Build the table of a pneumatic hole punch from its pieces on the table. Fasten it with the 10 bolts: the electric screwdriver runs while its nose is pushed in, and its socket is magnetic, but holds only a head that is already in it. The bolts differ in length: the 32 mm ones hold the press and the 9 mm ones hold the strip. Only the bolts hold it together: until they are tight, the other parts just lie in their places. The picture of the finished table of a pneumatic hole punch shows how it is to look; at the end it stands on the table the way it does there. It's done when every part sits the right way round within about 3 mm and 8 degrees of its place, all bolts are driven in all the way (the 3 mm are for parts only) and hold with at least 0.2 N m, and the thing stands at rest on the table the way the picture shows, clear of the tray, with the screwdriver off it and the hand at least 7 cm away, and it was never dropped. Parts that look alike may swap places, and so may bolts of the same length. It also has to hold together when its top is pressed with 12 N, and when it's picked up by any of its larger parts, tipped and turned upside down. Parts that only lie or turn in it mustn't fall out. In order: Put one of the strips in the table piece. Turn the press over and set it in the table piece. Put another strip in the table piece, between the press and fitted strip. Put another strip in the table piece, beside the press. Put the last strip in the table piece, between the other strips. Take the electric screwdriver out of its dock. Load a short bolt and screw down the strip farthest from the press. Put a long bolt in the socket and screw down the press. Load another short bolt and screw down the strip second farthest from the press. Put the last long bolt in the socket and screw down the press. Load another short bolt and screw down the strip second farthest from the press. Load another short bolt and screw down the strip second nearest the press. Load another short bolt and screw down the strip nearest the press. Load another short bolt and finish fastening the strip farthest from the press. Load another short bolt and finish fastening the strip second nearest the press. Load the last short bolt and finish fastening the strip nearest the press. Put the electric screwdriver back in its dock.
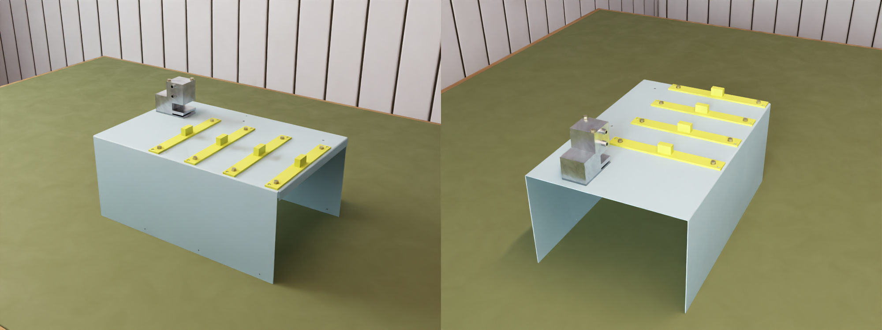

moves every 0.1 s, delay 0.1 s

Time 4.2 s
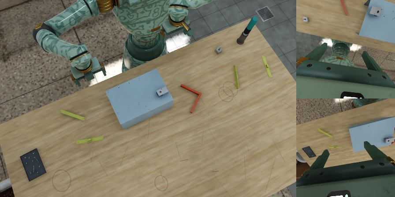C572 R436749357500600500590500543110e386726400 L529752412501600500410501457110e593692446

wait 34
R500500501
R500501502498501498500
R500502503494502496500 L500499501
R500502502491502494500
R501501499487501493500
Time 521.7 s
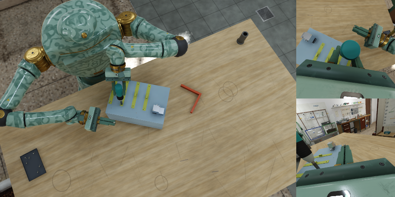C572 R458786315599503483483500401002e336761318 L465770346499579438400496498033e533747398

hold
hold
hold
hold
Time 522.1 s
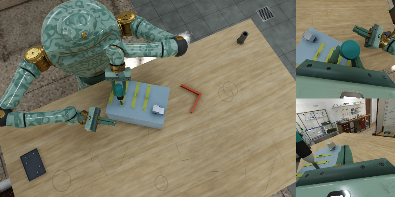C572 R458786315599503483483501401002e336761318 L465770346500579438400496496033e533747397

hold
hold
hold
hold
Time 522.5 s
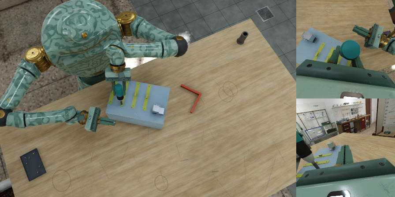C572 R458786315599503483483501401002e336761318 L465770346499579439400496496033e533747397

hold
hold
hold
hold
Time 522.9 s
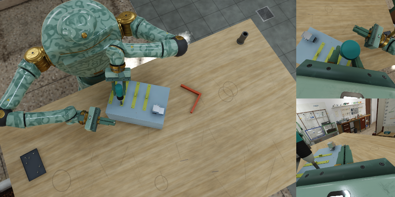C572 R458786315599503483483501401002e336761318 L465770346499579439400496496034e533747397

hold
hold
hold
hold
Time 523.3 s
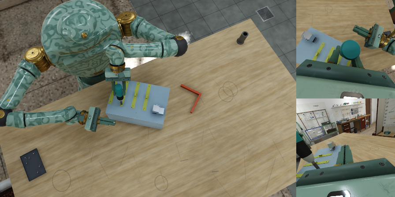C572 R458786315599503483483500401002e336761318 L465770346499579439400496496033e533747397

hold
hold
hold
hold
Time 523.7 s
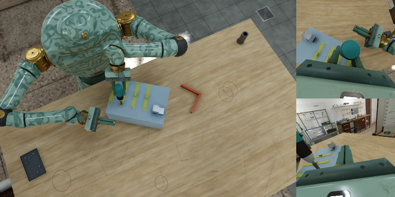C572 R458786315599503483483500401002e336761318 L465770346499579439400496496033e533747397

hold
hold
hold
hold
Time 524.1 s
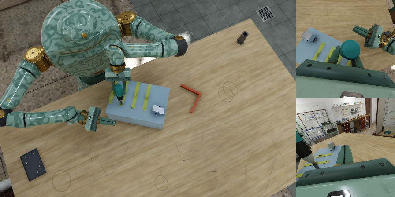C572 R458786315599503483483500401002e336761318 L465770346499579439400496496033e533747398

hold
hold
hold
hold
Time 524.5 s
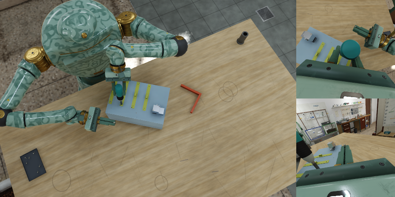C572 R458786315599503483483501401002e336761318 L465770346499579439400496496034e533747398

hold
hold
hold
hold
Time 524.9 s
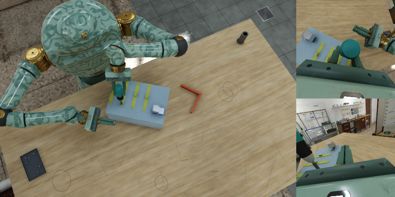C572 R458786315599503483483500401002e336761318 L465770346499579439400496497033e533747397

hold
hold
hold
hold
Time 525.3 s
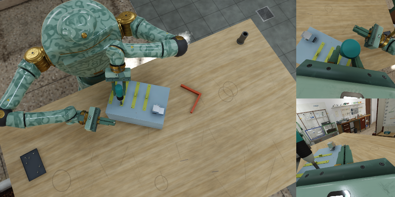C572 R458786315599503483483500401002e336761318 L465770346499579439400496496033e533747398

R497500501
R494500502499500500500
R491499503497500500500
R490499505494499501500
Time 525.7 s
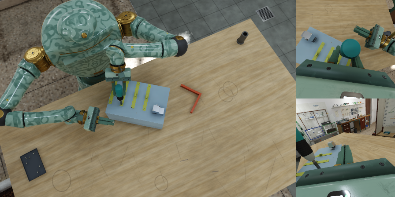C572 R456786316599503483483499401002e334762319 L465770347499579439400496496034e533747398

R490500508488498501500
R492500510483498501500
R496500511478498501500
R500500512474497502500e504494498
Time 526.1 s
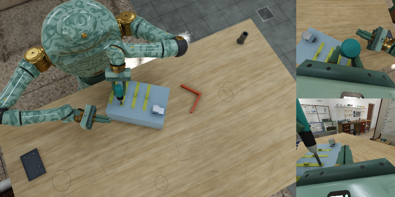C572 R453786319599501485485479403002e331762320 L465770347498579439400496497034e533747398

R502501514473497502500
R501501514473497501500
R501499514472497501500
R501500513473498501500
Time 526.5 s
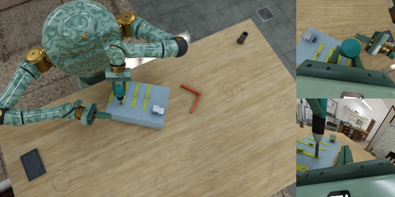C572 R453786324599498489490442419002e333760319 L465770346498579439400496497034e533747397

R501501513473498501500
R500501513473498500500
R500501512473499500500e507496498
R500501512473499500500
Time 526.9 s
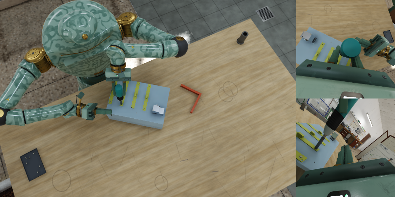C572 R454786330600495493492414449002e335759319 L465770346498579439400496498033e533748397

R501501513472499500500e502507499
R501502513472499499500
R500502513473499498500
R500502513473499498500
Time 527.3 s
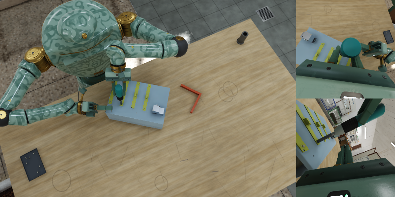C572 R454787335600492497492401489002e337761318 L464770346498579439400496498033e533748397

R501501513473500499500
R501501513473500498500e505507498 L499500501
R501501514472500498500
R501501513472501498500 L499501500
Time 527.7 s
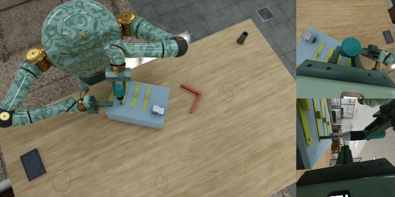C572 R454788342599489501489407534002e339763317 L465770346498579439400496498033e533748397

R501500513473501497500 L500500501
R501501514473501497500 L500500501
R500502513473501497500
R500501513473501496500 L499501500
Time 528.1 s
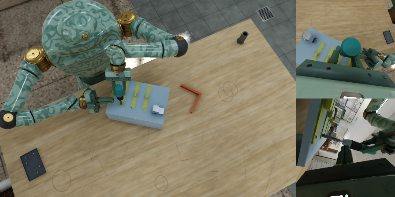C572 R455788347599486505486429569002e342765316 L465770346498579439400496498033e533747397

R500500513473501496500
R500500513473502496500 L500500500
R499501513473502496500
R499501513473502495500
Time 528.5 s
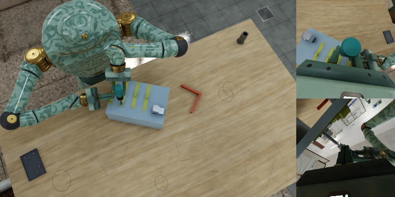C572 R455788352598483508485459590002e344766315 L465770346498579439400496498033e533747397

R500501513473502495500e509504498
R501501513473503495500
R501501513473503494500 L500501500
R501500513473503494500 L499500501
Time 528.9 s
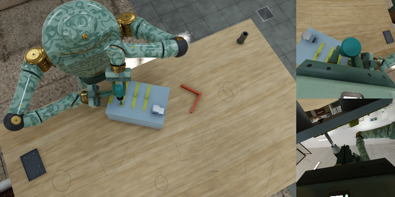C572 R455789358597480512487499599002e347768314 L465770346498579439400496498033e533748397

R503502510476503495500
R506503508479502495500
R509505506485502496500e515504499
R511506503491501498500
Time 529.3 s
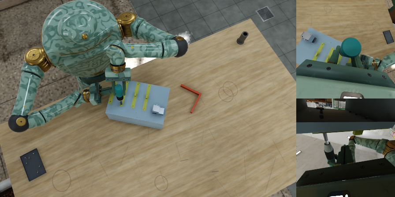C572 R457790362596477516492533594002e351772314 L464770346498579439400496498033e533747397

R510505502495501499500
R508504499
R505502499
hold
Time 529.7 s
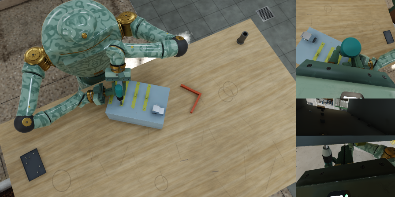C572 R461793362596476516494539592002e357773313 L464770346498579439400496498033e533747397

hold
R499499500
hold
hold
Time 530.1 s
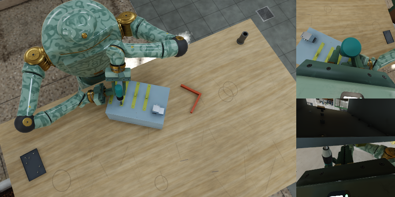C572 R461793362596476516494539592002e357773313 L464770346498579439400496498033e533747397

hold
hold
hold
hold
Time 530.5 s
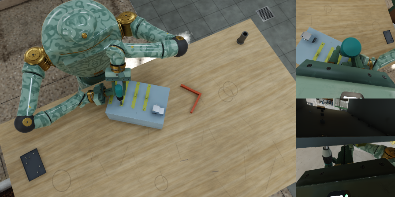C572 R461793362596476516494539592002e357773313 L465770347498579439400496498033e533747397

hold
hold
hold
hold
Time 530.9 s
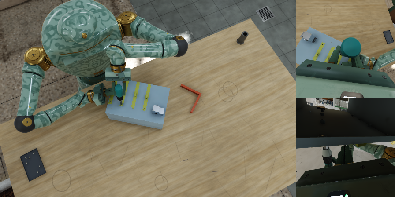C572 R461793362596476516494539592002e357773313 L464770346498579439400496498033e533747397

hold
hold
hold
hold
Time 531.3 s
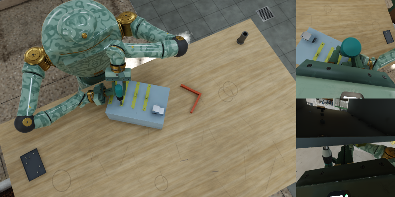C572 R461793362596476516494539592002e357773313 L465770347498579439400496498033e533747397

hold
hold
hold
hold
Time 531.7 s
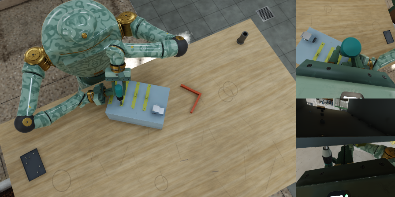C572 R461793362596476516494539592002e357773313 L464770347498579439400496498033e533747397

L500501500
hold
L500500500
hold
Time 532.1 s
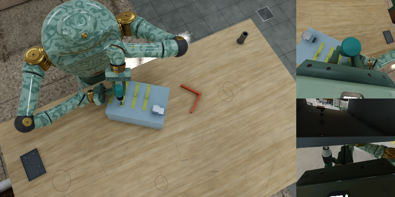C572 R461793362596476516494539592002e357773313 L465770347498579438400496498033e533747398

hold
hold
hold
hold
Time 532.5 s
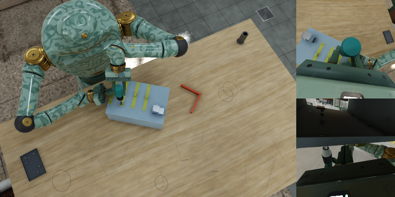C572 R461793362596476516494539592002e357773313 L465770346498579439400496498033e533747398

hold
hold
hold
hold
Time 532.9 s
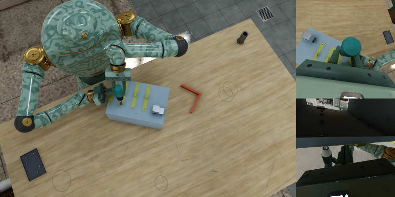C572 R461793362596476516494539592002e357773313 L465770346498579438400496498033e533748398

hold
hold
hold
hold
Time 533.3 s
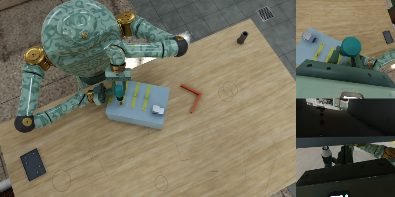C572 R461793362596476516494539592002e357773313 L465770346498579438400495498033e533748398

hold
L500502501
L500501501
hold
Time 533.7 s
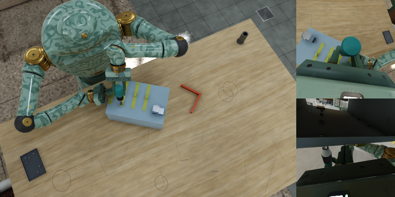C572 R461793362596476516494539592002e357773313 L465770346498579438400495498033e533748398

hold
hold
hold
hold
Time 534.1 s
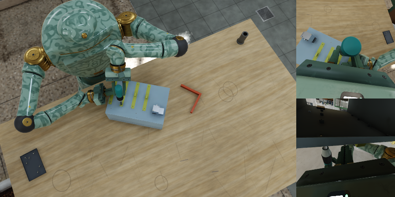C572 R461793362596476516494539592002e357773313 L464770346498579438400496498033e533748398

hold
hold
hold
hold
